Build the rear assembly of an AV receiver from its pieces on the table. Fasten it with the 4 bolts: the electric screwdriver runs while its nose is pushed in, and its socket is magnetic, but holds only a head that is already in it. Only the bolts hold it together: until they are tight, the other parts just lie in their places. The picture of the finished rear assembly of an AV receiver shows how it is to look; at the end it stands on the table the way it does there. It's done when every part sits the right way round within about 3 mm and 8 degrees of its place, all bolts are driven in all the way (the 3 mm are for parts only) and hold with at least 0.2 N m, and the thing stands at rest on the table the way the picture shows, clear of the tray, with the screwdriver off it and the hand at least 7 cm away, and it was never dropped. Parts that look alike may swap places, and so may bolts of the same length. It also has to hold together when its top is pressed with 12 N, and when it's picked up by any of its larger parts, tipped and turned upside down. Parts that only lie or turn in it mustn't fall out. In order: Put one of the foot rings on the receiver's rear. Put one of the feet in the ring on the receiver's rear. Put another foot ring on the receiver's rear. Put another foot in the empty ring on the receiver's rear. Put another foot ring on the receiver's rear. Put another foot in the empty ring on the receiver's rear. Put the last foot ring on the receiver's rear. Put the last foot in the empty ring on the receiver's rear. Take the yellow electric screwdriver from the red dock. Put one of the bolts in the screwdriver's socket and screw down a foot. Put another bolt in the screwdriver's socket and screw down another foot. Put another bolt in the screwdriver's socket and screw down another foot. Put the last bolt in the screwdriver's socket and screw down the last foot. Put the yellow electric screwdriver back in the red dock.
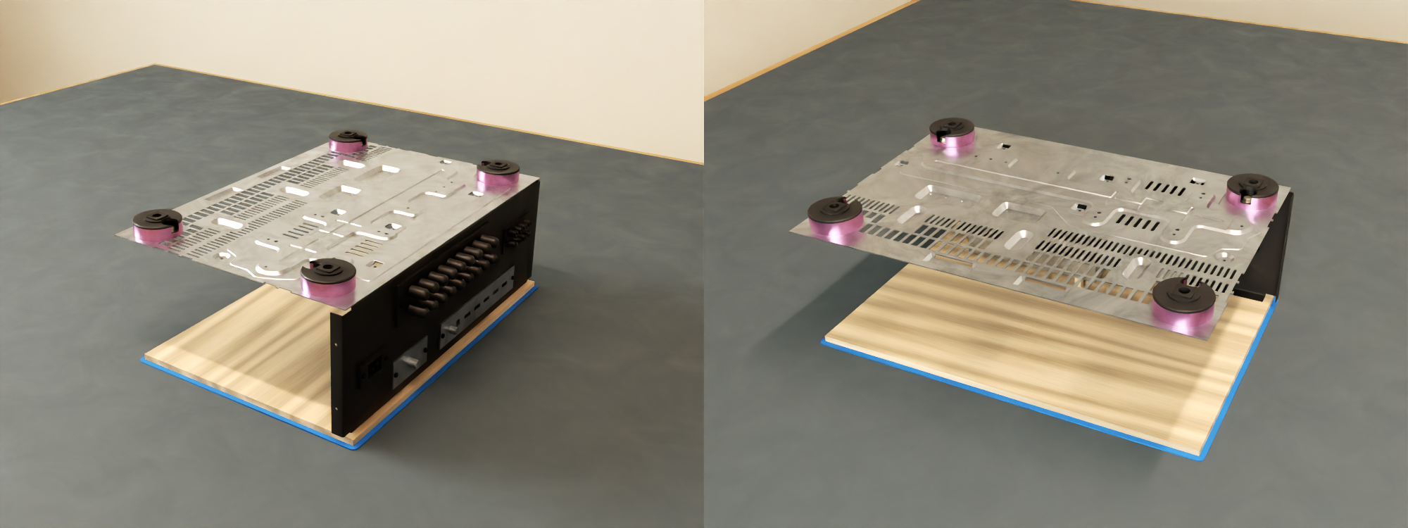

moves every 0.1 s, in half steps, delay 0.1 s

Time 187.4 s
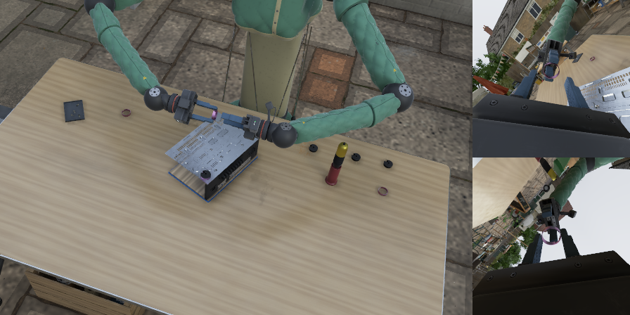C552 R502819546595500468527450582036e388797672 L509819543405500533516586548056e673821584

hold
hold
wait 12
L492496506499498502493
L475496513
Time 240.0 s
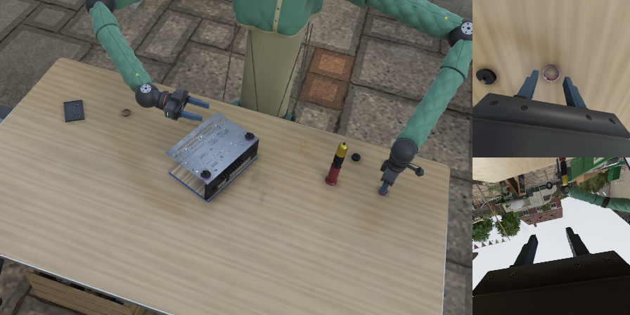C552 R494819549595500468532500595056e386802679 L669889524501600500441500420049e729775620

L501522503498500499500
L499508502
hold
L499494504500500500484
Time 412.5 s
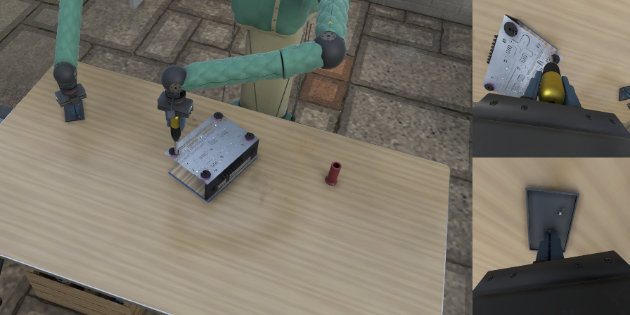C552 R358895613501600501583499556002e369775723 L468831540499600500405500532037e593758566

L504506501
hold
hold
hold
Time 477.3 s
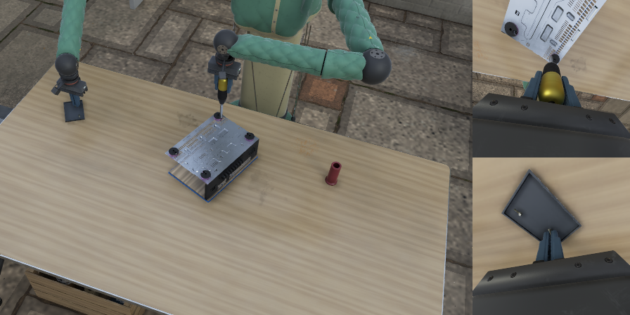C552 R356895625500600500405500531002e369786741 L509830588500600500405500532037e633770564

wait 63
L501496503
L501502503
L504506501
L504508501
hold
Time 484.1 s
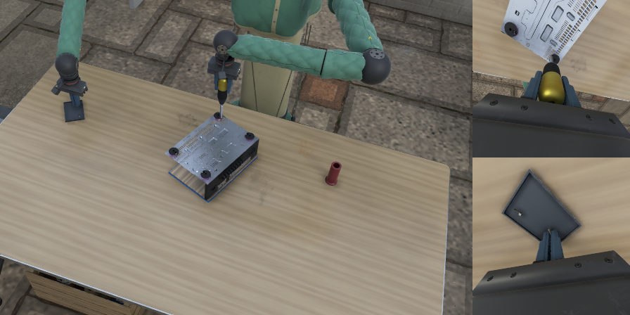C552 R356894625500600500405500531002e369786741 L509830588500600500405500532037e633771564

hold
L502504501
L502506501
hold
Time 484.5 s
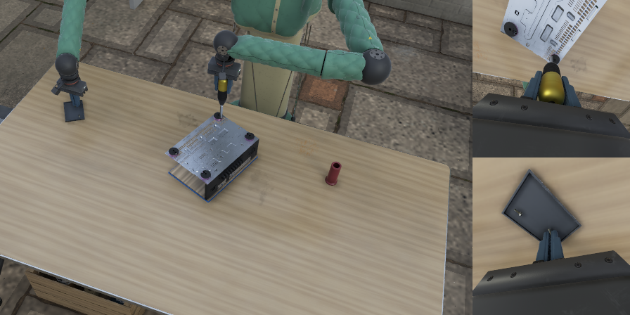C552 R356895625500600500405500531002e369786741 L509831588500600500405500532037e633771564

L503506503
hold
hold
hold
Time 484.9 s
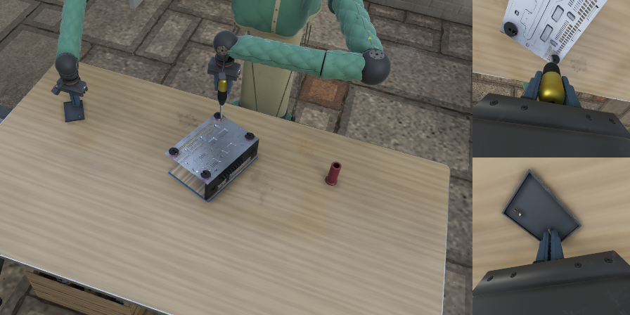C552 R356895625500600500405500531002e369786741 L509831588500600500405500532037e633771564

L504506501
hold
hold
hold
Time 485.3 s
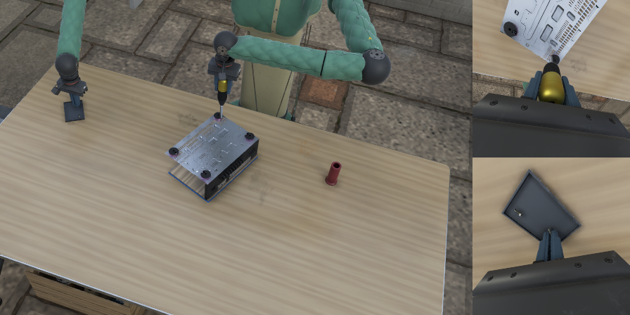C552 R356895625500600500405500531002e369786741 L509831588500600500405500532037e633771564

hold
hold
Le491568501
hold
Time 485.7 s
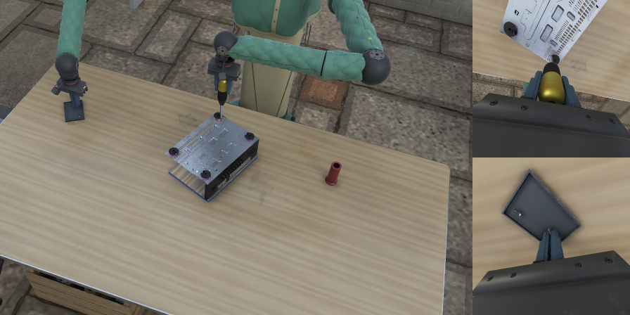C552 R356895625500600500405500531002e369786741 L509831588500600500405500532037e633771564

L504510501
hold
hold
hold
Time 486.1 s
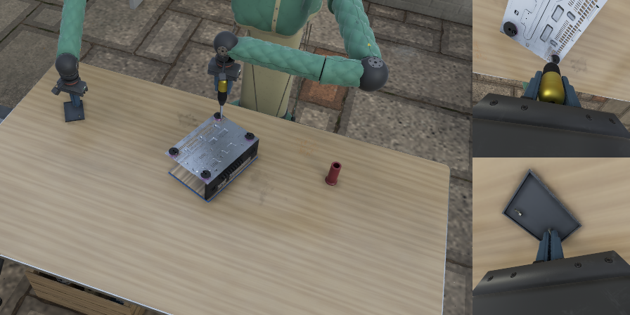C552 R357895625500600500405500531002e369785740 L509831588500600500405500532037e633779564

hold
hold
hold
hold
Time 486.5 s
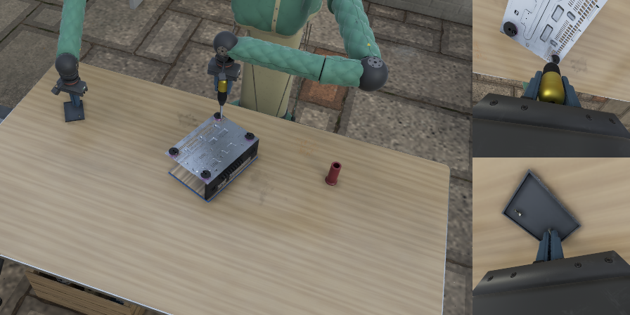C552 R356895625500600500405500531002e369785740 L509831588500600500405500532037e633779564

hold
L502506501
hold
hold
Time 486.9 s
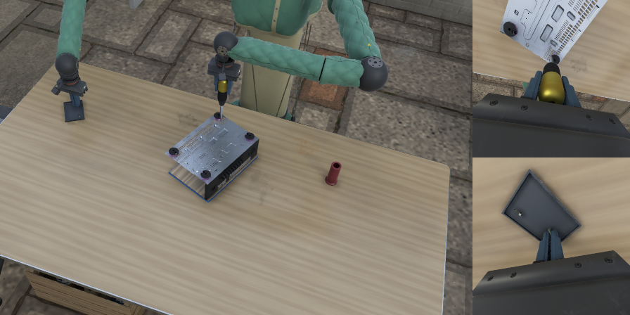C552 R356894625500600500405500531002e369785740 L509832588500600500405500532037e633779564

hold
L504506501
hold
hold
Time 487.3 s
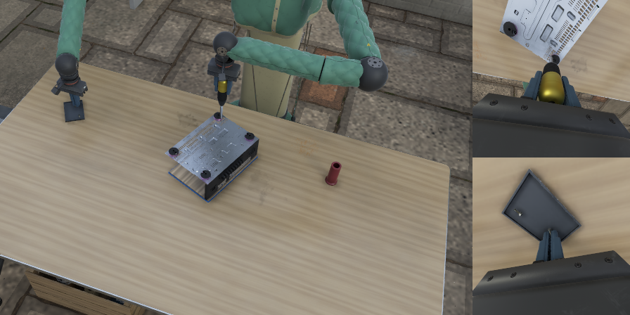C552 R356895625500600500405500531002e369785740 L509832588500600500405500532037e633779564

L503506503
hold
hold
L502506501
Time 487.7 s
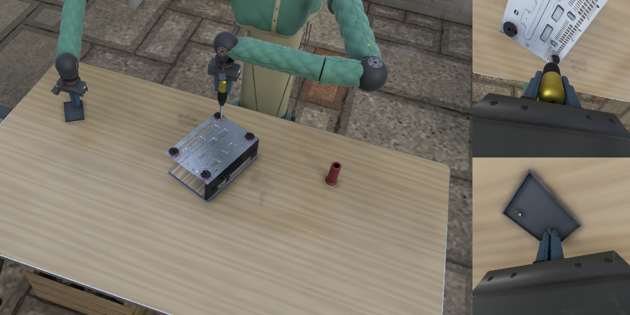C552 R356895625500600500405500531002e369785740 L509832588500600500405500532037e633779564

hold
hold
L504506501
hold
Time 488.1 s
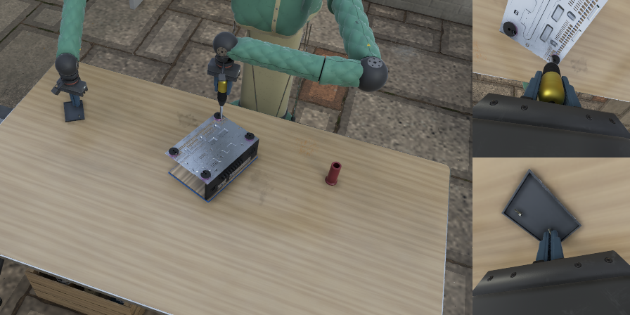C552 R356895625500600500405500531002e369785740 L509832588500600500405500532037e633779564

hold
hold
hold
hold
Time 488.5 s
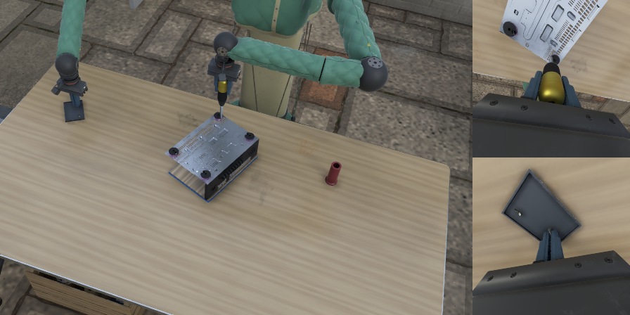C552 R356895625500600500405500531002e369785740 L509832588500600500405500532037e633779564

L503508503
hold
hold
hold
Le490576505
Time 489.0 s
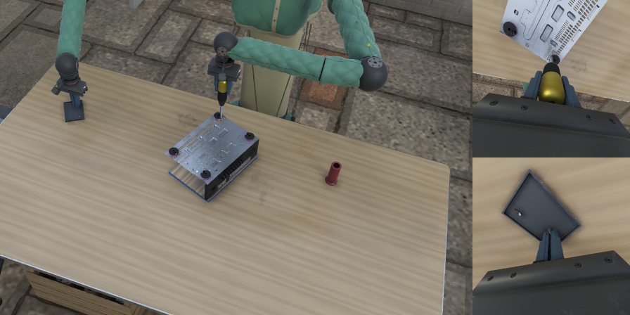C552 R356894625500600500405500531002e369785740 L509832588500600500405500532037e633779564

R504486501 L502492501
R506468500 L502464501
R518452496495494496500 L487444502
R546454488484482486500 L458448507
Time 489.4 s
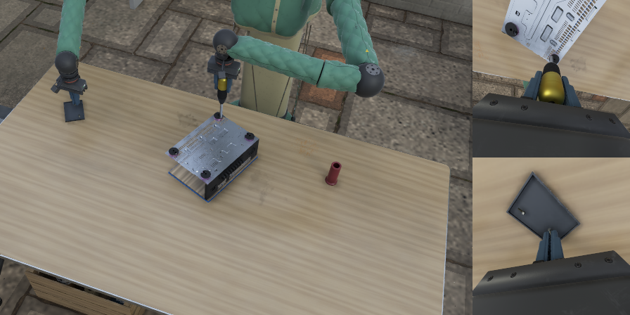C552 R357891625500600499405500531002e369785742 L509827588500600500405500532037e632786564

R570458479473470479500e501492511 L428460508
R583468473471464474500 L407470507
R588476468470464471500 L403478508
R593478467466462470500 L403482508
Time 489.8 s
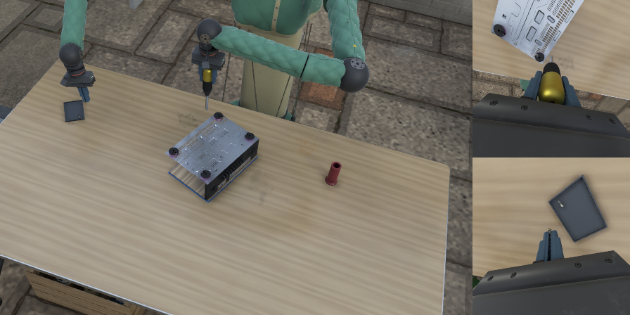C552 R372883620518597483402520507002e369782747 L492820589501600500405501532037e617780563

R592474469466462470500 L403478508
R595472468466462470500 L399476511
R597472467466462470500 L399478513
R595474468465464472500 L398478510
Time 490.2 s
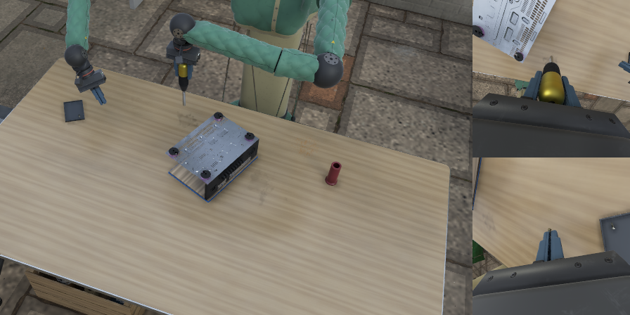C552 R392878612545584469411538473002e369784748 L470817591501600500405501532037e595778565

R590474469460468474500e501526471 L401480507
R591472467453474478500 L403480506
R588470470449480481500 L425488505
R589468473447482481500 L456502505
